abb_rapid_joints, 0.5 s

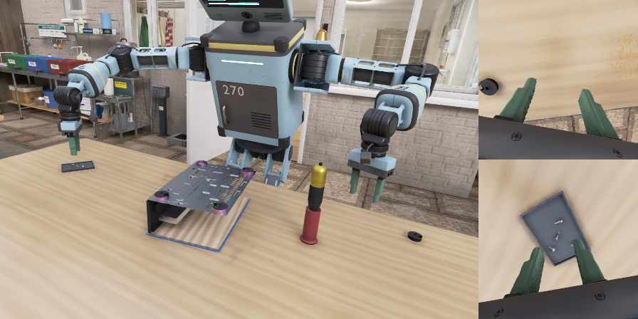R joints 109 67 -112 77 -85 65 -122, 487 -532 72, 0 0 -100, 75 66 0, 40. L joints 120 94 -118 114 -99 73 -1, 336 507 106, 0 0 -100, -38 -93 0, 58. Torso joints 449. Base. Camera 1206 522 480, -84 -41 -35, -45 89 5
T_ROB_R: MoveAbsJ [108.7,66.9,-112.5,76.8,-85.1,65.4,-122.0], vmax, fine, tool0;
T_ROB_R: g_MoveTo 40.1;
T_ROB_L: MoveAbsJ [120.3,94.1,-118.2,114.2,-98.7,72.6,-0.6], vmax, fine, tool0;
T_ROB_L: g_MoveTo 57.9;
Set_torso [448.5];
Set_base [0.0,0.0,0.0];

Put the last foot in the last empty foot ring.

T_ROB_R: MoveAbsJ [112.0,66.8,-116.2,77.3,-83.9,64.6,-122.0], vmax, fine, tool0;
T_ROB_L: MoveAbsJ [117.4,96.1,-119.8,97.7,-93.8,65.8,-40.5], vmax, fine, tool0;
Set_torso [445.7];
